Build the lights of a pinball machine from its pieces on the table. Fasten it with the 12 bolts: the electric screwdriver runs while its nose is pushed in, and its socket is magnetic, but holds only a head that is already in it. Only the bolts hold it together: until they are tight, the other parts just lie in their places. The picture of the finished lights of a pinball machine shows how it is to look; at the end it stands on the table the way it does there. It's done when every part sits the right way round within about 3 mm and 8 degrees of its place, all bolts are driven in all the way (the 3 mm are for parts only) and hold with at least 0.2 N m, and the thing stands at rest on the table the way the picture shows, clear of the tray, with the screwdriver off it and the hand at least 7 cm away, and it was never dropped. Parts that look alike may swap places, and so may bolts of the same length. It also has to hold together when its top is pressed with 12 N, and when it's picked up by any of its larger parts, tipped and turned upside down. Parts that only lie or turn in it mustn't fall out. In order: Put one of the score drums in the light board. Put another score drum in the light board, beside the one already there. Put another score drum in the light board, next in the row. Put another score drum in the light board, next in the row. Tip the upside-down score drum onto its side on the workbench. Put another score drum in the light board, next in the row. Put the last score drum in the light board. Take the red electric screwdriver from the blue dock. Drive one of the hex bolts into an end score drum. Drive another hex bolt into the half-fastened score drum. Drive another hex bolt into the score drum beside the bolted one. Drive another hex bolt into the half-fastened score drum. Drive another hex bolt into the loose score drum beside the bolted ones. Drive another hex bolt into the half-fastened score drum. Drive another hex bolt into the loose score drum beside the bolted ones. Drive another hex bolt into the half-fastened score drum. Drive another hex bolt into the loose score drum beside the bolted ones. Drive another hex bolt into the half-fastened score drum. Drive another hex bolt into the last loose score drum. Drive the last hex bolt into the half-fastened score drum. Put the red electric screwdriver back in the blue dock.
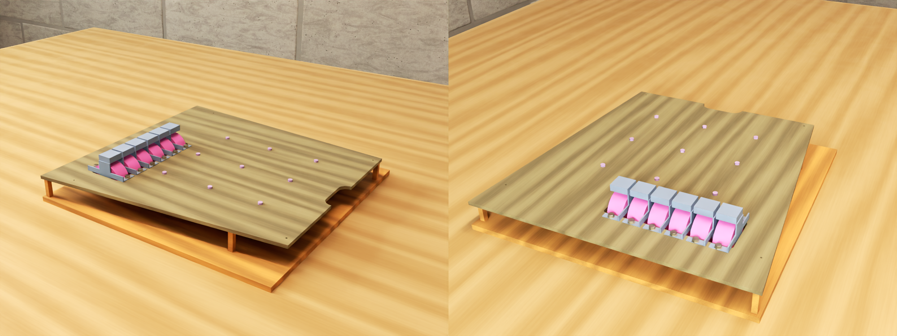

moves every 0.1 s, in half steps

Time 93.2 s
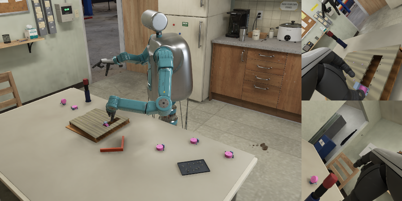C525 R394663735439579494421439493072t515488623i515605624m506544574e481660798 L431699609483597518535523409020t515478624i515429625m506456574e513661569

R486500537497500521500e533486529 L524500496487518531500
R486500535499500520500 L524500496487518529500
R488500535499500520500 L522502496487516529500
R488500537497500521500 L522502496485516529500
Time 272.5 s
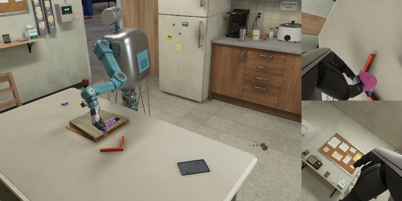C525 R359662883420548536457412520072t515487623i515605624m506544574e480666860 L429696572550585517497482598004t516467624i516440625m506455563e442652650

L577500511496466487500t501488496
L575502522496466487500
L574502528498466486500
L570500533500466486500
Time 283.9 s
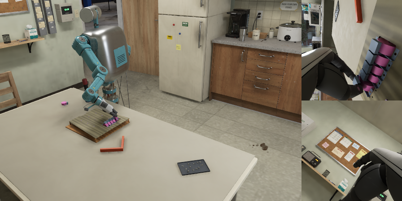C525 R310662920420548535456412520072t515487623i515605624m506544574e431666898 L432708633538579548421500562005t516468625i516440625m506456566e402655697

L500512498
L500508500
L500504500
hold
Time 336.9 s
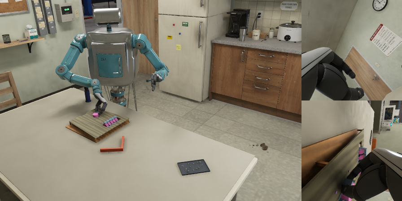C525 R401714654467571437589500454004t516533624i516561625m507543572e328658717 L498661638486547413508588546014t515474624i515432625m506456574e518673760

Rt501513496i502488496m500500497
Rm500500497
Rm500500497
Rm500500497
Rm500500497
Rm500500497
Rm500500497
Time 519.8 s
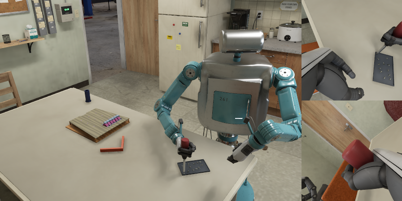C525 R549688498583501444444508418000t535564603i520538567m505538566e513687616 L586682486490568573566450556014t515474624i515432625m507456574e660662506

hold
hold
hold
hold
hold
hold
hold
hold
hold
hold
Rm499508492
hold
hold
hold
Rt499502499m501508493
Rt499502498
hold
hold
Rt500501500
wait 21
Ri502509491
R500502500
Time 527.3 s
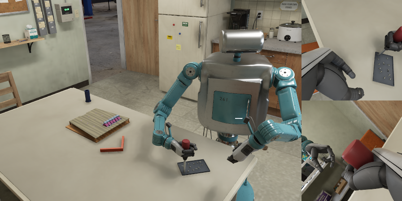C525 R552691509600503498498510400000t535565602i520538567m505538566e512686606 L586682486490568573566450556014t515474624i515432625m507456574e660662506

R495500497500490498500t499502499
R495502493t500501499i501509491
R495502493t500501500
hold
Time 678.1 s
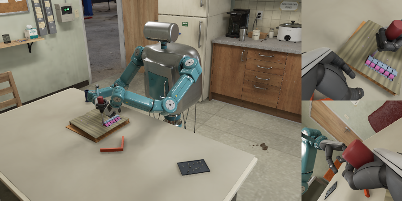C525 R430682616594502467467508406000t535565602i520538567m506538565e437687712 L443682590528568568585450516014t515474624i515432625m507456574e517662570

R500484500500500502500
R500486500i501509491
hold
hold
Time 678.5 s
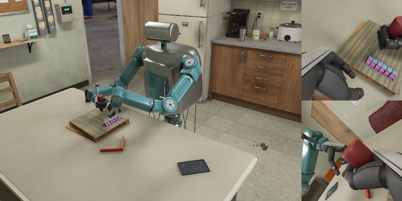C525 R430680616594503467467508406000t535565602i520539567m506538566e436687712 L443682590528568568585450516014t515474624i515432625m507456574e517662570

hold
hold
hold
hold
hold
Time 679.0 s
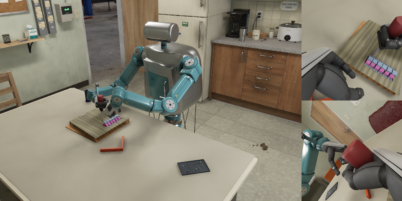C525 R430680616594502467467508406000t535565602i520539567m506538566e436687712 L443682590528568568585450516014t515474624i515432625m507456574e517662570

R500502500
R498506498500500500500
R498508498i501509490
R498506500
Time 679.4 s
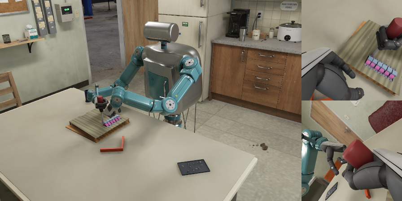C525 R430681616594502467467508406000t535565602i520539567m505538566e436687712 L443682590528568568585450516014t515474624i515432625m507456574e517662570

R500504502
hold
hold
hold
Rt499503497m500508492
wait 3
Rt500502499
hold
hold
Rt499502499i501508490
hold
hold
Rt499502499
hold
hold
Rt500502499
hold
hold
Rt499502499
Ri502508490
hold
hold
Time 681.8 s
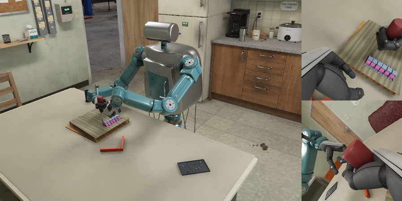C525 R430681616594502467467508406000t535565602i520538567m505538566e436687712 L443682590528568568585450516014t515474624i515432625m507456574e517662570

hold
hold
hold
hold
hold
Ri501509490
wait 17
R500502500
hold
R500502500t499503498
R500502500
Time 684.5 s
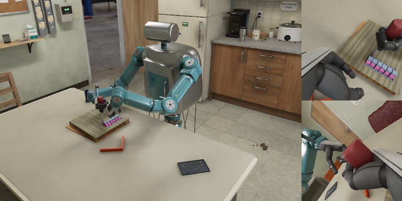C525 R430682616594502467467508406000t535565602i520538567m505538566e437687712 L443682590528568568585450516014t515474624i515432625m507456574e517662570

hold
R502502500
hold
R500502500
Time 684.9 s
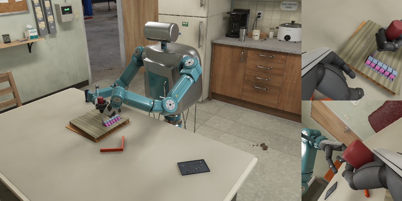C525 R430683616594502467467508406000t535565602i520538567m505538566e437687712 L443682590528568568585450516014t515474624i515432625m507456574e517662570

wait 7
Ri502509491
hold
hold
hold
hold
hold
Ri501509491
hold
hold
hold
hold
hold
Ri501509490
hold
hold
hold
Rm501508493
hold
hold
hold
hold
hold
Rm500508492
Rt500502499
hold
hold
hold
hold
hold
hold
Ri502508490m500508492
hold
hold
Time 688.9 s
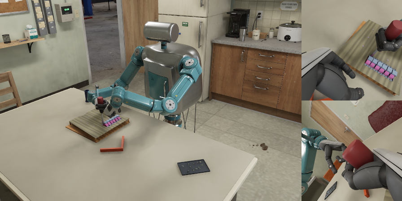C525 R430683616594502467467508406000t535565602i520538567m505538566e437687712 L443682590528568568585450516014t515474624i515432625m507456574e517662570

hold
hold
Rt499503498
hold
hold
Rm499508493
hold
Ri501509490
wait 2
R500500500
Rm501508492
hold
R502500500
R502502500
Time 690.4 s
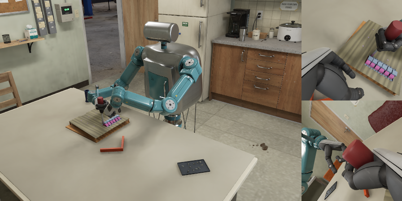C525 R430683616594502467467508406000t535565602i520538567m506538566e437687712 L443682590528568568585450516014t515474624i515432625m507456574e517662570

R500502500
hold
hold
R500500502t499503498
R500502502
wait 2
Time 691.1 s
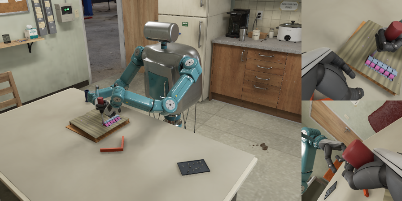C525 R430683616594502467467508406000t535565602i520538567m506538566e437687712 L443682590528568568585450516014t515474624i515432625m507456574e517662570

hold
hold
hold
hold
Rm500508493
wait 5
Rt498502498
Rm500508492
hold
hold
hold
Rt499502499
hold
hold
hold
Rt500502499
hold
hold
hold
Rt499503499
R500500498
R501502496i501509491
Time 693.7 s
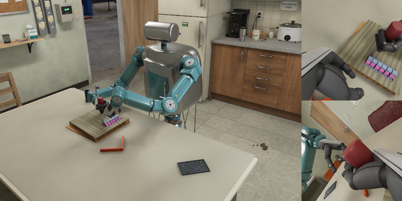C525 R430683616594503467467508406000t535565602i520538567m505538566e437687712 L443682590528568568585450516014t515474624i515432625m507456574e517662570

R504502497
R504500497
hold
hold
R498500500
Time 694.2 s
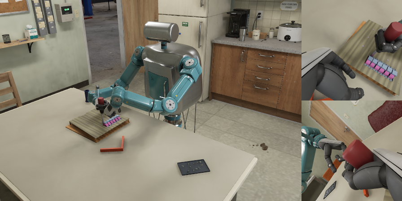C525 R431684616594503467467508406000t535565602i520539567m505538566e437687711 L443682590528568568585450516014t515474624i515432625m507456574e517662570

R498502500
R498502502
hold
hold
hold
hold
Rt499503498
Ri501508490
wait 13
Rt499502497
hold
hold
hold
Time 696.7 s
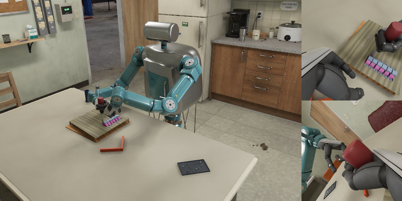C525 R430684616594503467467508406000t535566601i520538567m505538566e437687712 L443682590528568568585450516014t515474624i515432625m507456574e517662570

hold
Rt500502499
Rt500502500
R502502500
R504502497
hold
R504500497
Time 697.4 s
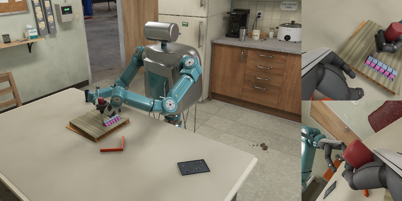C525 R431684616594503467467508406000t535565602i520538567m505538565e437687712 L443682590528568568585450516014t515474624i515432625m507456574e517662570

hold
hold
R498500498i502509490
hold
R498500498
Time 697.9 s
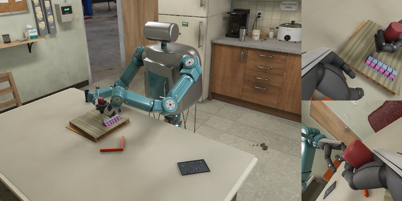C525 R431684616594503467467508406000t535565602i520538567m505538565e437687711 L443682590528568568585450516014t515474624i515432625m507456574e517662570

R498500502
hold
R501500504
hold
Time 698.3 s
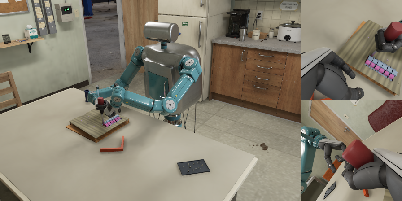C525 R430684616594503467467508406000t535565602i520538567m505538565e437687712 L443682590528568568585450516014t515474624i515432625m507456574e517662570

hold
Ri501509490
Rm500508493
hold
hold
hold
Rt499503498
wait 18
R500502498
hold
R498500498i501509491
R498500500
R498500502
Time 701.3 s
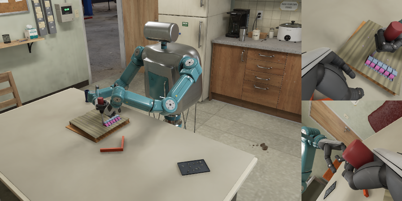C525 R430683616594503467467508406000t535565602i520539567m505538566e437687711 L443682590528568568585450516014t515474624i515432625m507456574e517662570

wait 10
Rt499502499
Ri501508490
hold
hold
hold
hold
hold
hold
Rm501508492
hold
hold
Rm500508492
hold
hold
hold
hold
R502500498
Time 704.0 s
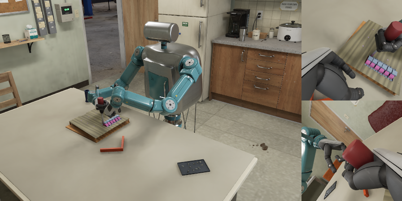C525 R430683616594502467467508406000t535565602i520538567m506538566e437687712 L443682590528568568585450516014t515474624i515432625m507456574e517662570

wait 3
R498502500
hold
R498500502
hold
R500500502
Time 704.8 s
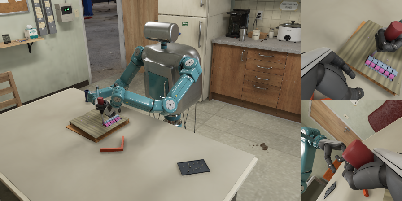C525 R430683616594502467467508406000t535565602i520538567m506538566e437687712 L443682590528568568585450516014t515474624i515432625m507456574e517662570

Ri502509490m499508492
hold
hold
hold
hold
hold
Rm501508492
Rt499503498
hold
hold
hold
hold
Ri501509490
Rm500508493
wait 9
Rm500508492
hold
R502500498
hold
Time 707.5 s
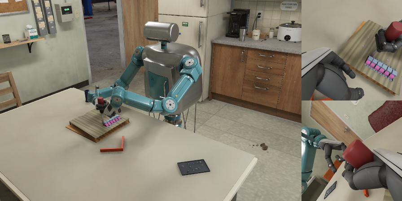C525 R430683616594502467467508406000t535565602i520538567m505538566e437687712 L443682590528568568585450516014t515474624i515432625m507456574e517662570

R500500498
R498500500
R498500502
hold
hold
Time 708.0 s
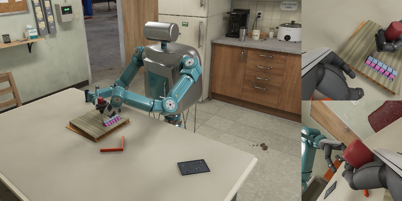C525 R430683616594502467467508406000t535565602i520538567m505538566e437687712 L443682590528568568585450516014t515474624i515432625m507456574e517662570

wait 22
Rm500508493
hold
R502500498
hold
R500500498
R498500500
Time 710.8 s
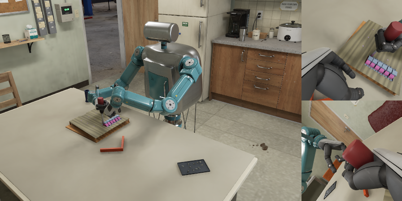C525 R430683616594503467467508406000t535565602i520538567m505538566e437687711 L443682590528568568585450516014t515474624i515432625m507456574e517662570

R498500502
hold
hold
hold
hold
hold
Rm500508492
hold
hold
hold
hold
hold
hold
hold
hold
Rt499502499
hold
hold
Ri501509491
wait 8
R500498500t499503498
R500494500
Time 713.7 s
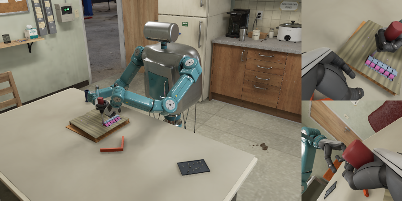C525 R430683616594502467467508406000t534565602i520539567m505538566e437687712 L443682590528568568585450516014t515474624i515432625m507456574e517662570

hold
R500490500
R502486502
R500484500i502508490
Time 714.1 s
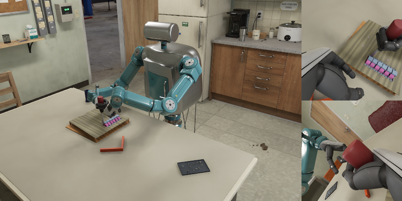C525 R430681616594502467467508406000t534565602i520539567m505538566e437687712 L443682590528568568585450516014t515474624i515432625m507456574e517662570

R500486500
R500488500
R500492500
hold
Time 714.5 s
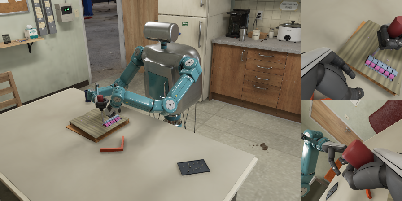C525 R430679616594502467467508406000t534565602i520538567m505538566e436687712 L443682590528568568585450516014t515474624i515432625m507456574e517662570

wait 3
R500500500500500502500
Ri501509490
R500504500m501508492
R498508500500500500500
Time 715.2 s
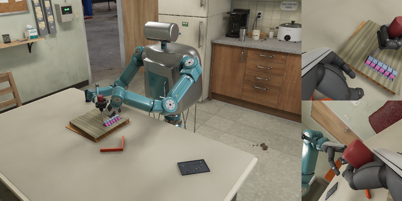C525 R430680616594502467467508406000t534565602i520539567m506538566e436687712 L443682590528568568585450516014t515474624i515432625m507456574e517662570

R498508500
R498506500
R500504500
hold
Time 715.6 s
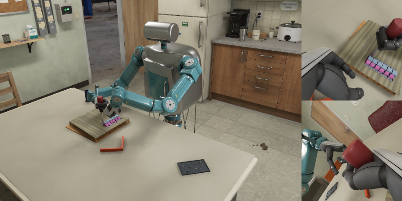C525 R430681616594501467467508406000t534565602i520539567m506538566e437687712 L443682590528568568585450516014t515474624i515432625m507456574e517662570

Rm500508492
hold
Rt500502498
hold
hold
hold
hold
hold
hold
Rt499502499
Rm499508493
hold
hold
hold
hold
Rt499502499m501508492
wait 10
Rt500502500
hold
hold
Rt499503498
hold
hold
hold
hold
Rt499503498
hold
hold
hold
Rt499503497
Rm500508492
hold
hold
R500500502
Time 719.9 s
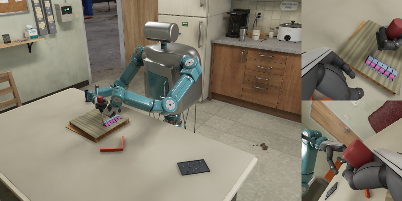C525 R430681616594502467467508406000t535566601i520538567m505538566e437687712 L443682590528568568585450516014t515474624i515432625m507456574e517662570

R500502502
R500504500t499502499
hold
R500502498
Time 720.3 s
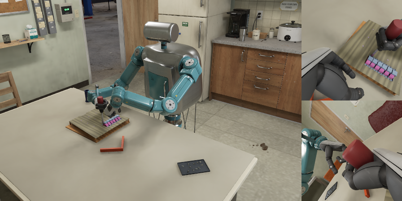C525 R430682616594501467467508406000t534566601i520538567m505538566e437687712 L443682590528568568585450516014t515474624i515432625m507456574e517662570

hold
R500502500
hold
hold
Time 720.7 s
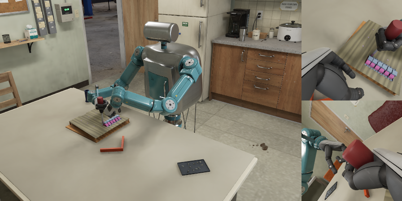C525 R430683616594502467467508406000t534566601i520538567m505538566e437687711 L443682590528568568585450516014t515474624i515432625m507456574e517662570

R500500500t500502499
R500502500
hold
Rt499502499
hold
hold
hold
hold
hold
hold
Rm500508493
hold
hold
hold
hold
hold
hold
hold
hold
hold
Rm500508492
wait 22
Ri502508490
hold
Rm501508492
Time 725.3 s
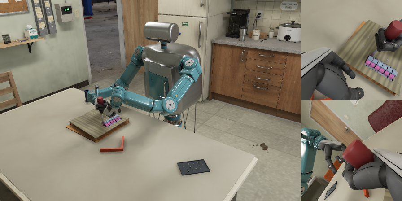C525 R430683616594502467467508406000t535565602i521538567m505538566e437687711 L443682590528568568585450516014t515474624i515432625m507456574e517662570

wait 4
Ri501509490
hold
R502500500m500508493
R502502500
hold
R500502500
hold
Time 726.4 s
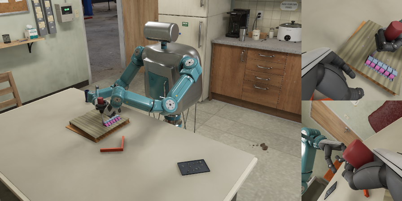C525 R430683616594502467467508406000t535565602i520538567m506538566e437687711 L443682590528568568585450516014t515474624i515432625m507456574e517662570

R500504500m499508492
hold
hold
hold
Ri501509490
hold
hold
hold
Rm501508493
hold
hold
hold
hold
Rm500508492
hold
Rt499503499
hold
hold
Rt499503498
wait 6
Rm499508492
R502502498
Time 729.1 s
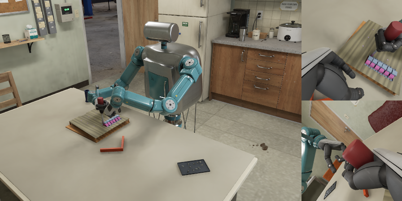C525 R430683616594502467467508406000t535565602i520538567m505538566e437687711 L443682590528568568585450516014t515474624i515432625m507456574e517662570

R504502497
R504502497
R504502497t499503497
hold
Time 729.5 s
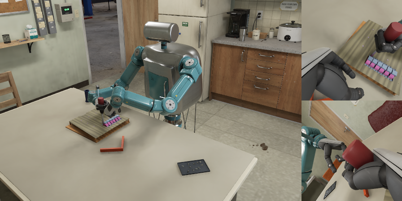C525 R431684616594503467467508406000t535566602i520538567m505538565e437687711 L443682590528568568585450516014t515474624i515432625m507456574e517662570

Rm501508493
hold
R498500498
R496500501t499502499
hold
R499500504
